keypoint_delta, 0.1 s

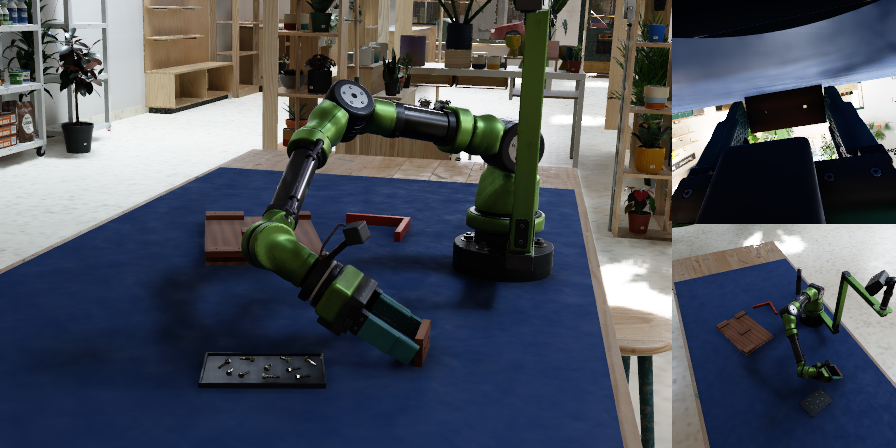R 105 413 1101, 85 50 -19, 22 0 98, 75. Camera 434, 1 23 97, 100 -2 0

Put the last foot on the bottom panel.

R500499500501499509497499490
